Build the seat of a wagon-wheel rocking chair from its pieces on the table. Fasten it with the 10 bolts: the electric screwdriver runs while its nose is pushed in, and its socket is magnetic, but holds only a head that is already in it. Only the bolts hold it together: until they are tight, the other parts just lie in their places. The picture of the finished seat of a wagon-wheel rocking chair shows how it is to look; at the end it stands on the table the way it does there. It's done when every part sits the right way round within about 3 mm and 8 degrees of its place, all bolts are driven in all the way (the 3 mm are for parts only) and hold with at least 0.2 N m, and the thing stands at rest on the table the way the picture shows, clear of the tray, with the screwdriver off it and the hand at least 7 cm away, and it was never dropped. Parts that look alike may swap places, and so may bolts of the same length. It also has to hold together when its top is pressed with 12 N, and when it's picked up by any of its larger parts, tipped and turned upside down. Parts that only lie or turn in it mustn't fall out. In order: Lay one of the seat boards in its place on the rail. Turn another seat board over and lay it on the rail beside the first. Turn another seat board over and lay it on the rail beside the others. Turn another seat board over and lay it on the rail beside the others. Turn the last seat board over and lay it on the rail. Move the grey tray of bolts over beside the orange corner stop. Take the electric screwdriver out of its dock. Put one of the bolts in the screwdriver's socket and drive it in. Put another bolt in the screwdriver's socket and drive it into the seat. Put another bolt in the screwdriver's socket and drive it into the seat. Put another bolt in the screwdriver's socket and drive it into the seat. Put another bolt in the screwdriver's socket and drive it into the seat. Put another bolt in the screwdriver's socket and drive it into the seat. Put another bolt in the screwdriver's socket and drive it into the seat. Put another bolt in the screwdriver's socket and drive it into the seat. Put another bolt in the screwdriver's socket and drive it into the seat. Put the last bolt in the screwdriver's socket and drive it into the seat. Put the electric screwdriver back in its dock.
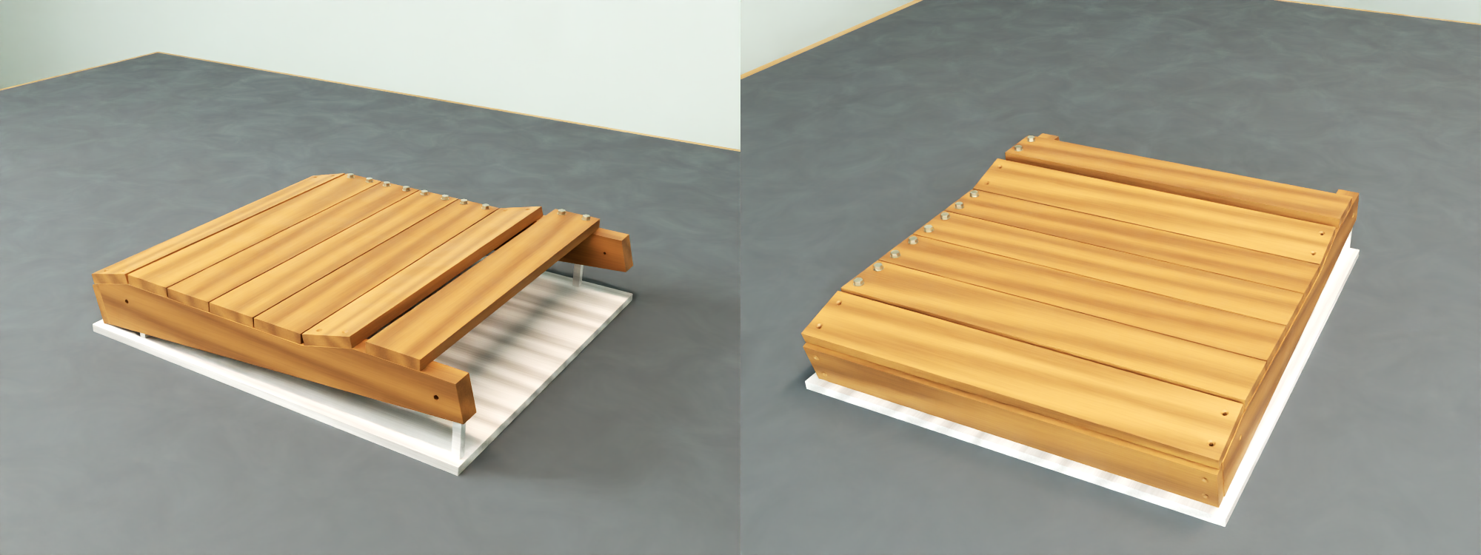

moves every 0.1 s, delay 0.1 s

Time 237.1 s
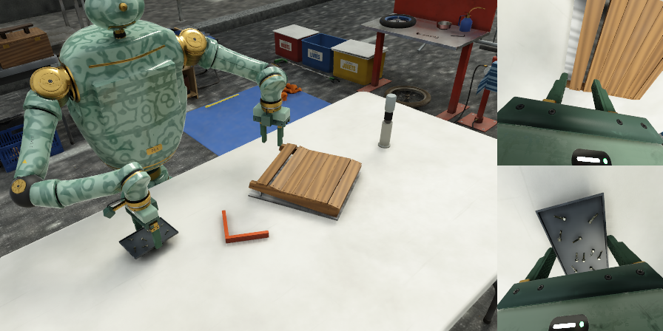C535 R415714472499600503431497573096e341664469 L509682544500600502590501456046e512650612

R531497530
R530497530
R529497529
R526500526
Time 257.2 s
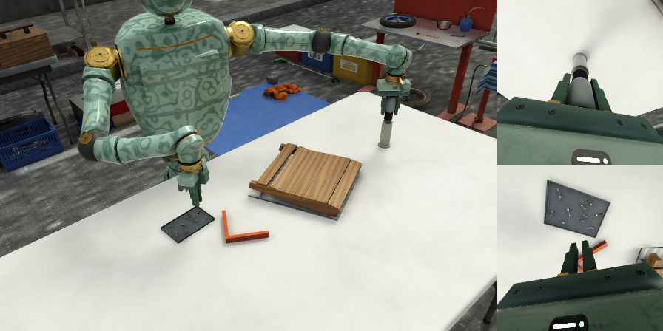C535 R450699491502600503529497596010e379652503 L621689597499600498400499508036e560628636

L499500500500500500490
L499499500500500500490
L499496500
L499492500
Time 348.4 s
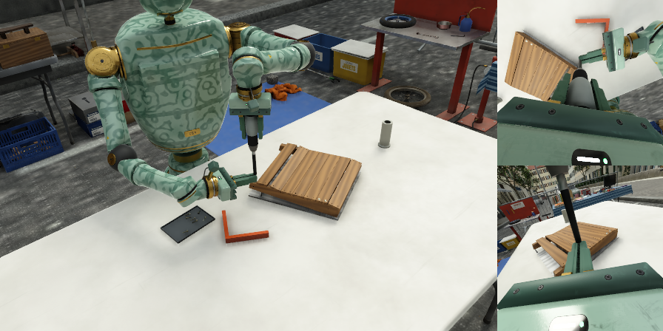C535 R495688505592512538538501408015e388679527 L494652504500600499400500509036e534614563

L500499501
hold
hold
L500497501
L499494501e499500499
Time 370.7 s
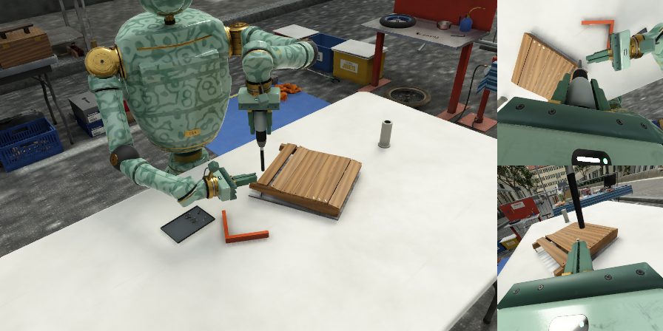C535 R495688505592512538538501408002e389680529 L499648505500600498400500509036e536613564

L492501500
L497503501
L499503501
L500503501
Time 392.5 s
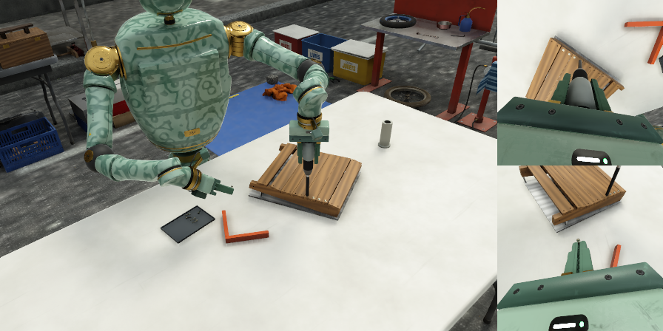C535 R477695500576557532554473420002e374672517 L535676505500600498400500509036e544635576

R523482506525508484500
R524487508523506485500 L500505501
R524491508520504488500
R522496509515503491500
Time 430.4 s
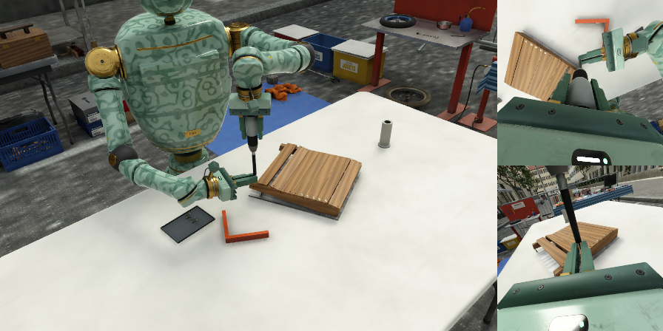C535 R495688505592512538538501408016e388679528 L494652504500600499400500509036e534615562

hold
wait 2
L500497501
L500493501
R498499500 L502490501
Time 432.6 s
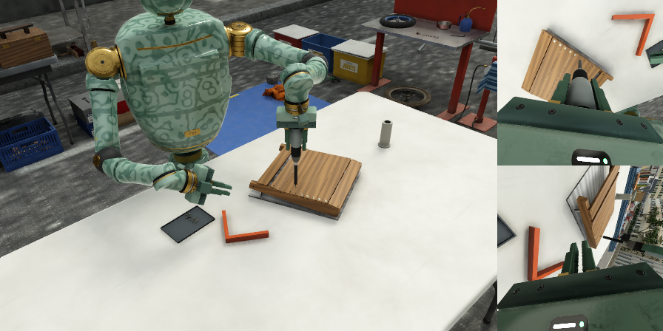C535 R473696501578553535530421553008e376680526 L526667509500600498400500509036e546629577

R486506499462472494500
R486507499463470494500e497499499
R485507499465468495500
R485507499465467496500
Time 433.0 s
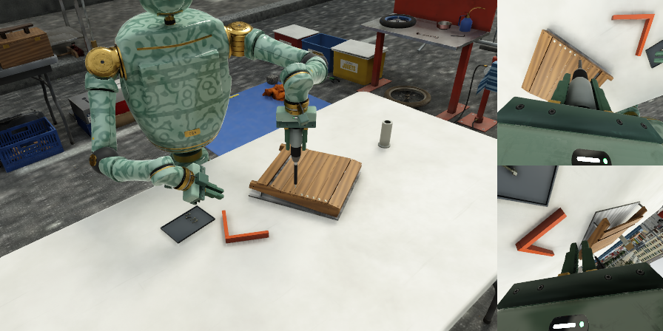C535 R467700500568566532491464593008e373679525 L526667509500600498400500509036e546629577

R486506498466465497500
R486506499468464497500e498497496
R485506499470463498500
R485506498471462499500
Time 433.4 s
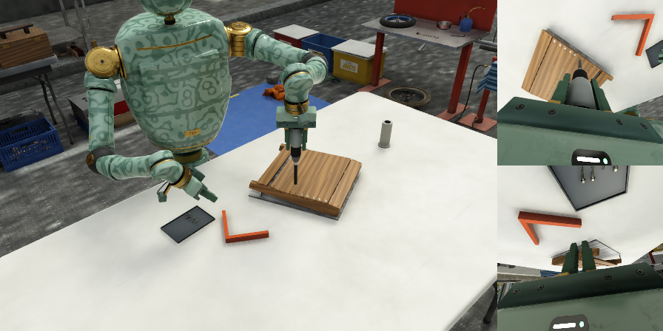C535 R460703500554579528442512580008e372678524 L526667509500600498400500509036e546629577

R486506498473461499500e499497496
R485506499474460500500
R485506499475458501500
R485506498477457501500
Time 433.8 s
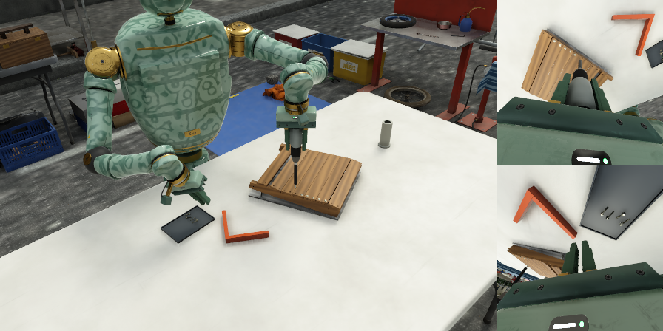C535 R454706499539590520409534523008e370676522 L526667509500600498400500509036e546629577

R485505498480457502500e499498498
R484506498481457503500
R485506499482456504500
R485505499484455505500
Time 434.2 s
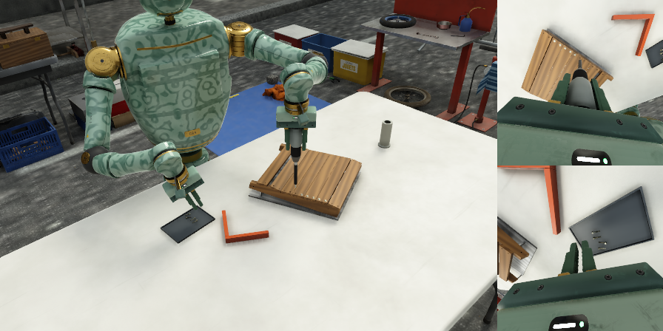C535 R447709498524596512417527452008e369675520 L526667509500600498400500509036e546629577

R485505498486454506500e500497497
R486505498488454506500
R486506499490455507500
R487506499492459507500
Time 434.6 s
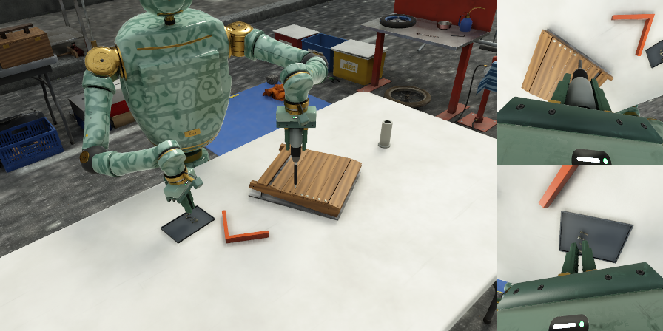C535 R441711497509599503468506405008e369673519 L526667509500600498400500509036e546629577

R491506498495466506500e503501501
R494506499496475505500
R497505500498484503500
R499503500499492502500
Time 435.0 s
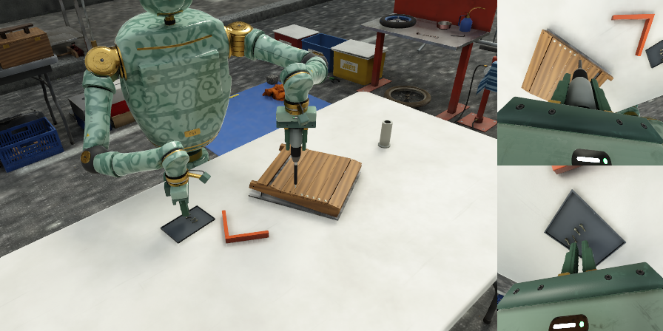C535 R438714496500600498514498401008e369673519 L526667509500600498400500509036e546629577

hold
hold
R499499501500500500500
hold
hold
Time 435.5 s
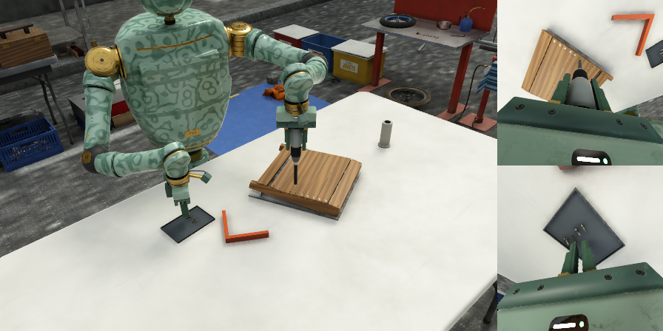C535 R438715496499600498518498402008e370673519 L526667509500600498400500509036e546629577

hold
hold
hold
hold
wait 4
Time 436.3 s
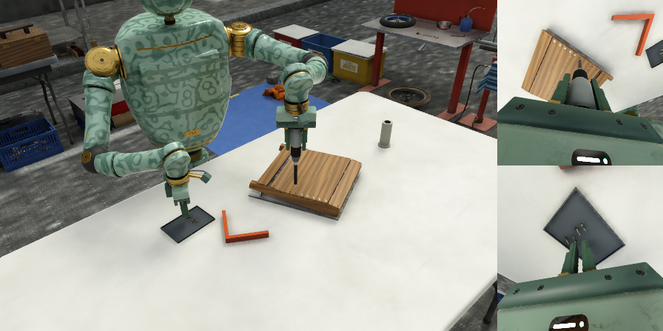C535 R437715496499600498518498402008e370673519 L526667509500600498400500509036e546629577

hold
hold
hold
hold
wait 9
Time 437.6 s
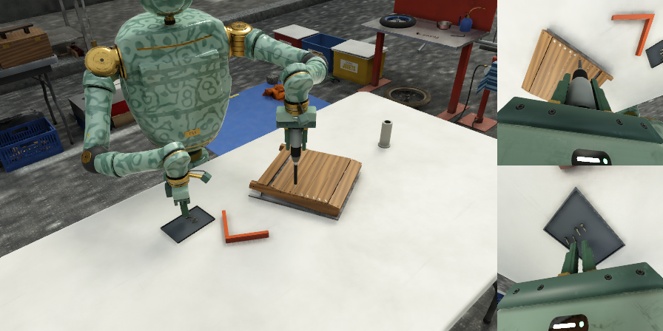C535 R437715496499600498518498402008e370673519 L526667509500600498400500509036e546629577

hold
hold
hold
hold
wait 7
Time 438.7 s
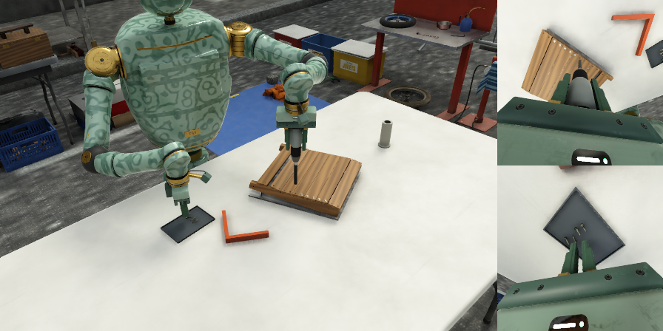C535 R437715496499600498518498402008e370673519 L526667509500600498400500509036e546629577

hold
hold
hold
hold
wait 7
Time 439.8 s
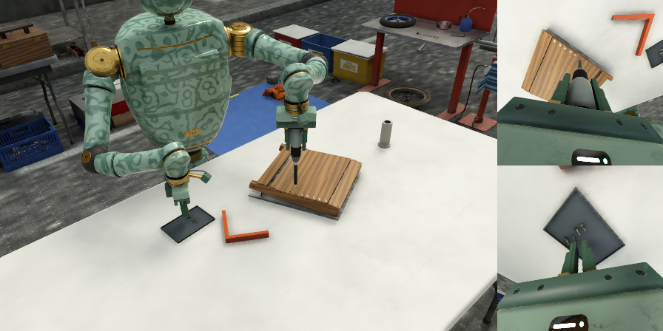C535 R437715496499600498518498402008e370673519 L526667509500600498400500509036e546629577

hold
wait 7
R501501500 L500499500
R504504501 L500502500
R506508502500499500500 L500505501
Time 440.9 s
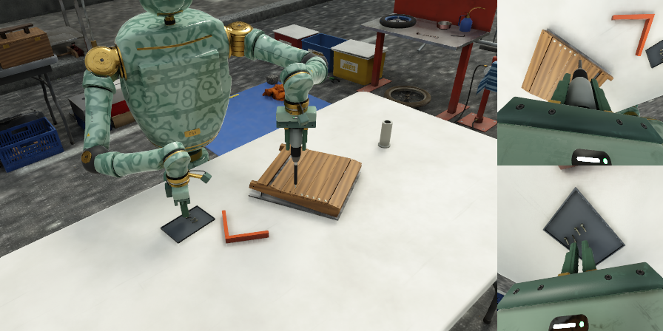C535 R438715496499600498518498402008e370673519 L526667509500600498400500509036e546629577

R507511502 L500509501
R506511502 L499509500
R503507502 L499507500
R500505501 L500504501
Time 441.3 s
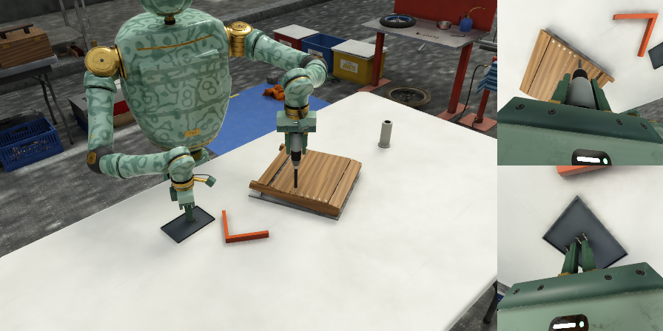C535 R441720497499600498519498402008e373675521 L526671509500600498400500509036e546632577

R499504501 L502504501
R499503500 L501502501
R499504500 L498500502
R499505500 L496500501
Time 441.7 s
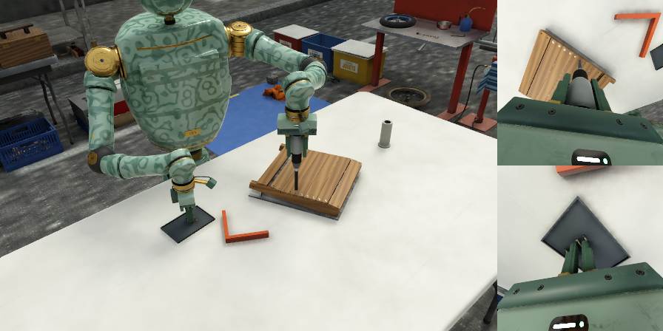C535 R441721497499600498519498402008e373675521 L527673509500600498400500509036e546633578

L497500498
L500500497
L503501499
L503501501
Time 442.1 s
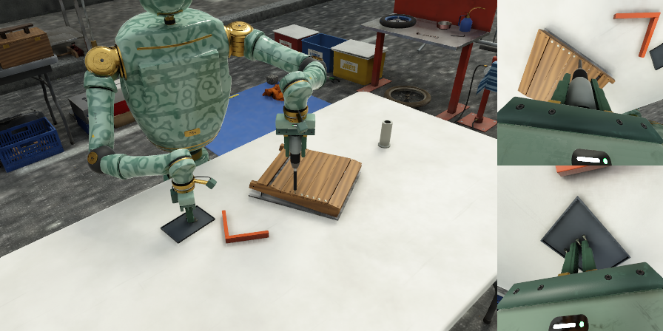C535 R441721497499600498519498402008e373676521 L526673509500600499400500509036e546633577

L500501502
L497499500
L499499498
L501498498
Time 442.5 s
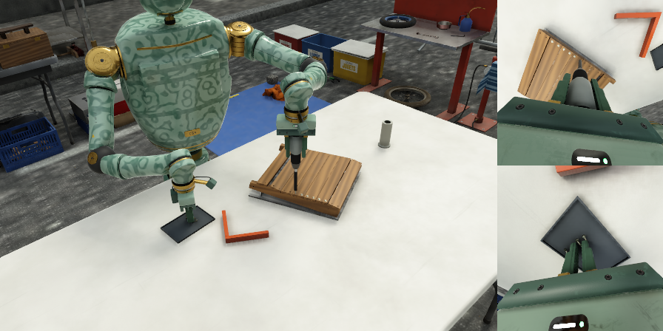C535 R441721497499600498519498402008e373676521 L526673510500600498400500509036e546634578

L501498501
L500499503
L500501501
L500501499
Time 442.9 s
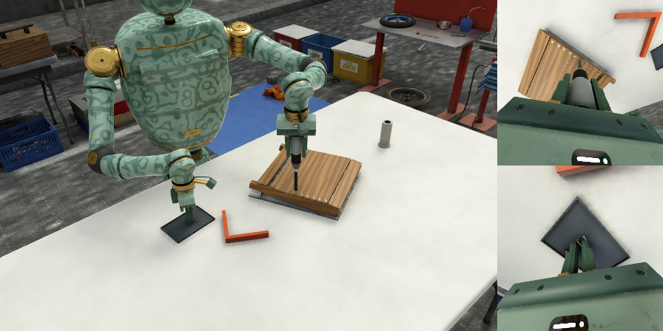C535 R441721497499600498519498402008e373676521 L526673510500600498400500509036e546634578

hold
hold
hold
hold
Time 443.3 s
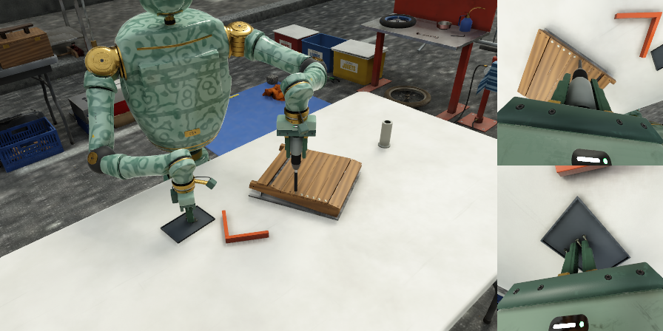C535 R441721497499600498519498402008e373676521 L526674510500600498400500509036e546634578

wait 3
R499504500
R499501500
R499497500500500500505
R499492500
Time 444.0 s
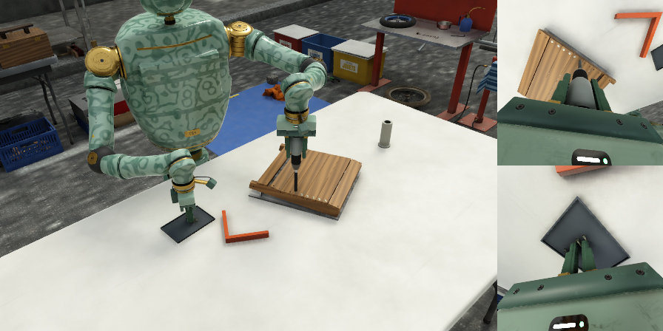C535 R441721497499600498519498402010e373675521 L526674509500600498400500509036e546634578

R500488501
R500488501
R500490501
R500493500
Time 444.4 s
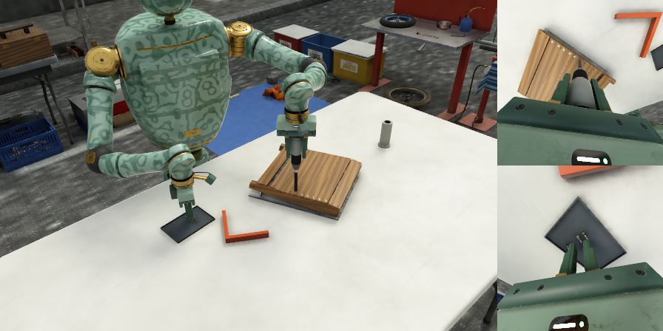C535 R441717497499600498519498402013e373674519 L526674509500600498400500509036e546634578

hold
hold
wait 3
L499499500
L499501500
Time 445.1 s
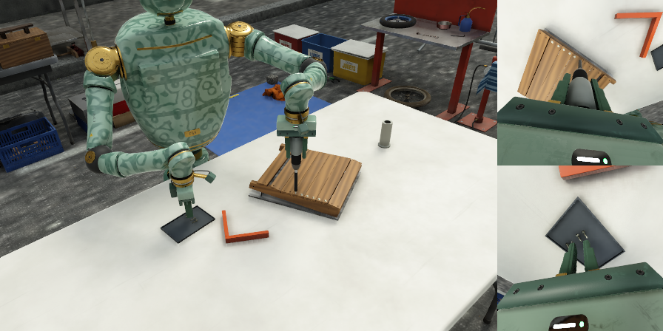C535 R441716497499600498519498402013e373673519 L526674509500600498400500509036e546634578

L500503500
L500504501
L500504501
L500505501
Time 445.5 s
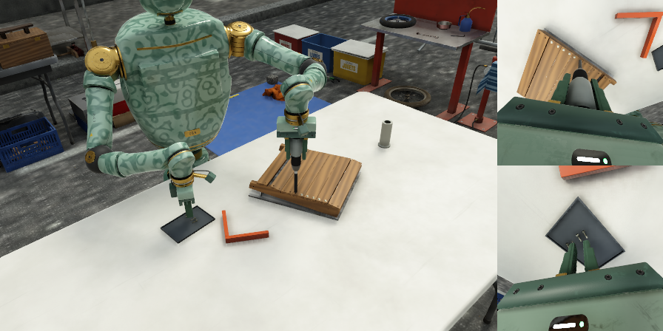C535 R441715497499600498519498402013e373673519 L526675509500600498400500509036e546634578

L500505500
L500505500
hold
hold
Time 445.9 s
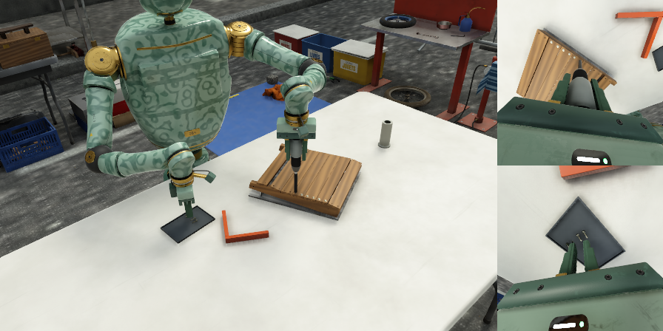C535 R441716497499600498519498402013e373673519 L526676509500600499400500509036e546635578

L500504500
hold
hold
L500504501
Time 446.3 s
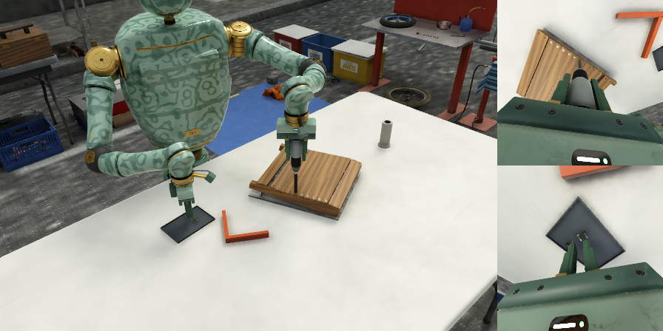C535 R441716497499600498519498402013e373673519 L526676509500600499400500509036e546635578

hold
L500504500
L500504500
hold
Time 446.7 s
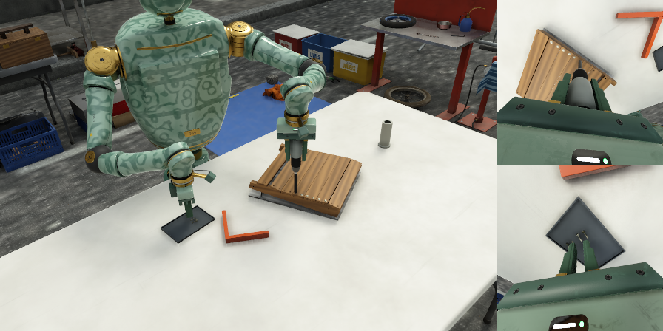C535 R441716497499600498519498402013e373673519 L526676509500600499400500509036e546635578

hold
L500504501
hold
L500504500
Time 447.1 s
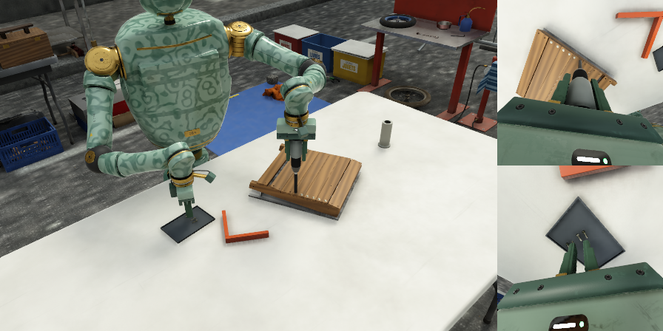C535 R441716497499600498519498402013e373673519 L526676509500600498400500509036e546635578

L500504500
hold
hold
L500504500
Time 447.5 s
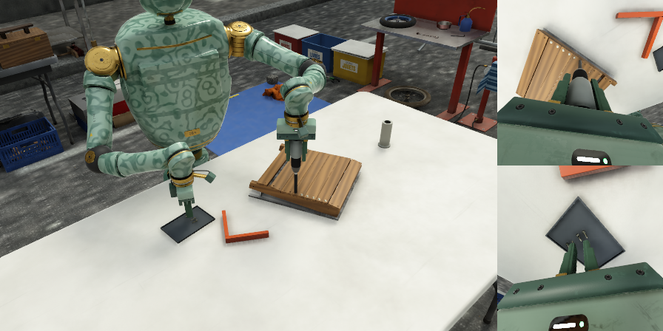C535 R441716497499600498519498402013e373673519 L526676509500600499400500509036e546635578

L500505500
hold
hold
hold
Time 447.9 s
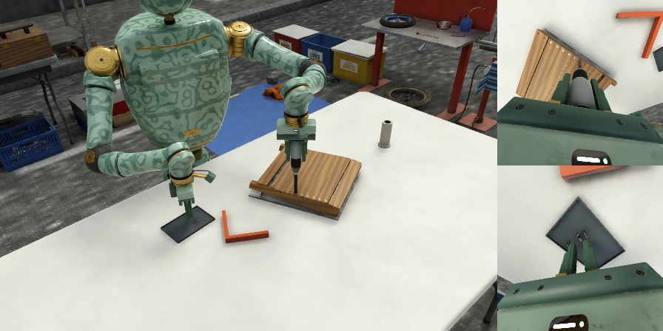C535 R441715497499600498519498402013e373673519 L526677509500600499400500509036e545636578

hold
hold
hold
hold
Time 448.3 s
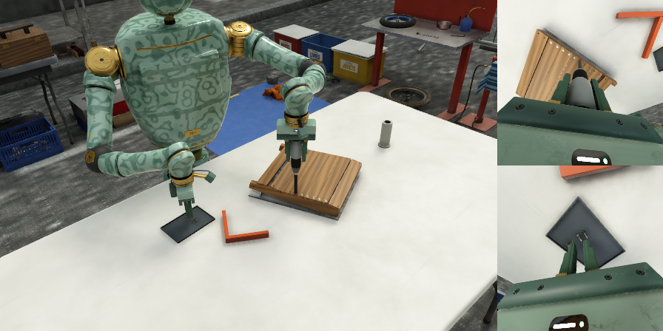C535 R441715497499600498519498402013e373673519 L526677509500600499400500509036e545636578

L500504500
hold
hold
L500505500
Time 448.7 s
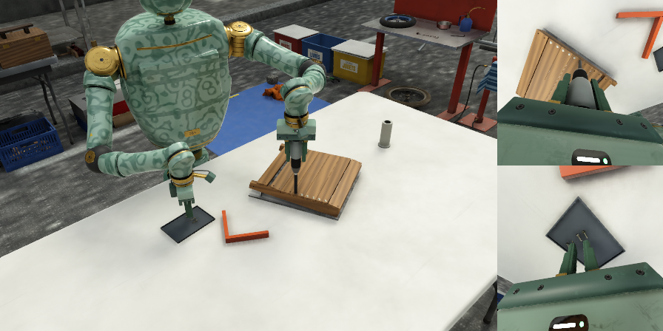C535 R441715497499600498519498402013e373673519 L526677509500600499400500509036e545636578

hold
hold
R500500500 L500504501
hold
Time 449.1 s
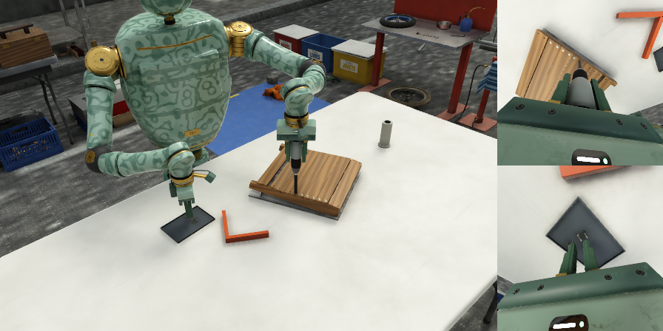C535 R441715497499600498519498402013e373673519 L526677509500600499400500509036e545636578

hold
hold
hold
hold
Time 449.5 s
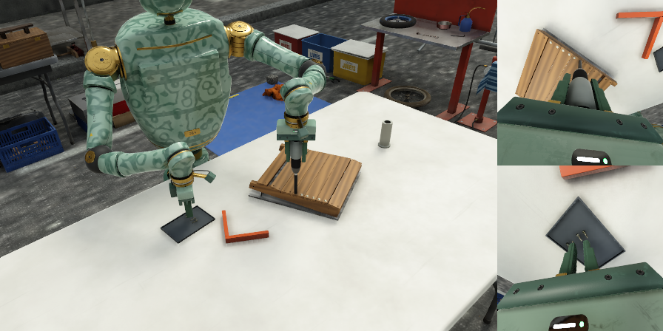C535 R441715497499600498519498402013e373673519 L526677509500600498400500509036e546636578

hold
hold
L500504500
hold
hold
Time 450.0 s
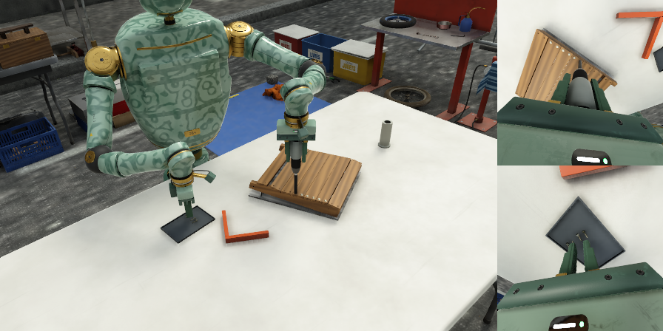C535 R441715497499600498519498402013e373673519 L526677509500600498400500509036e546636578

L500501500
L500499500
L500498500
L500498500
L500498501
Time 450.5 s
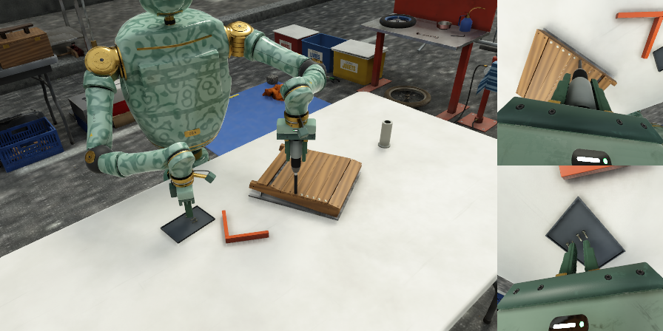C535 R441716497499600498519498402013e373673519 L526676509500600499400500509036e546635578

hold
L499497501
L499497500
hold
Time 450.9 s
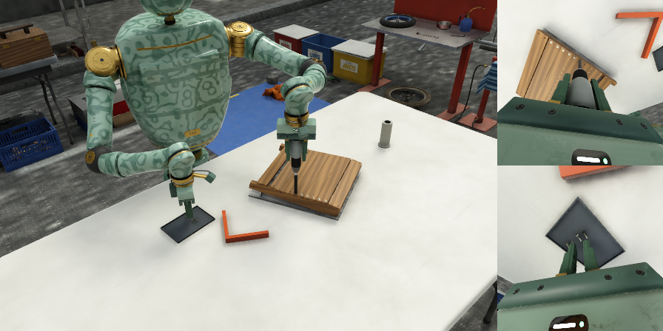C535 R441716497499600498519498402013e373673519 L526676509500600498400500509036e546635578

L500496500
hold
L500496502
L500498502
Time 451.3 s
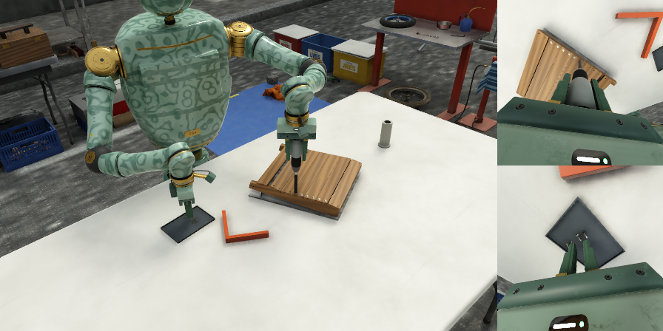C535 R441715497499600498519498402013e373673519 L526676509500600499400500509036e546635578

L499498500
hold
hold
L500499501
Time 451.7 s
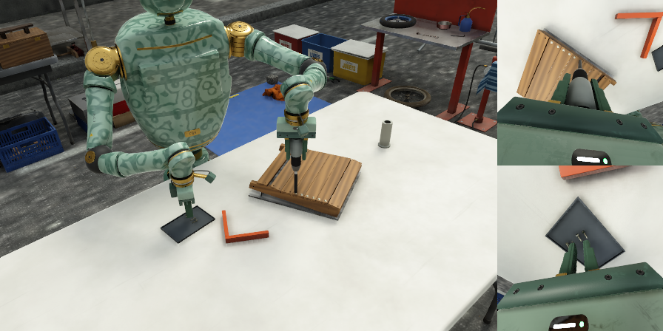C535 R441716497499600498519498402013e373673519 L526675509500600498400500509036e546634578

hold
hold
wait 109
R499499501500501500500 L499497501
R499499500500506500500 L499494501
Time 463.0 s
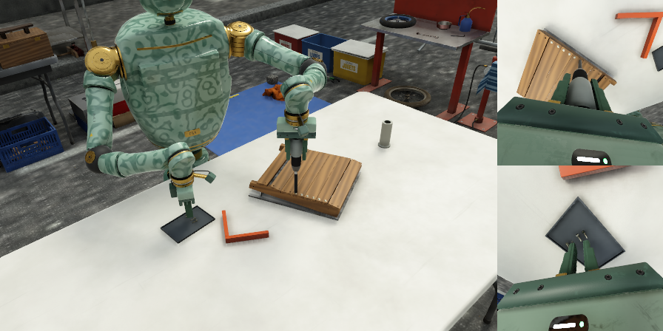C535 R441716497499600498519498402013e373673519 L526675509500600498400500509036e546634578

R500499500500514500496e501502502 L499489500
R500499500500524500500 L496482499
R500499499499533500500 L490476499
R499498498499542500500 L481470497
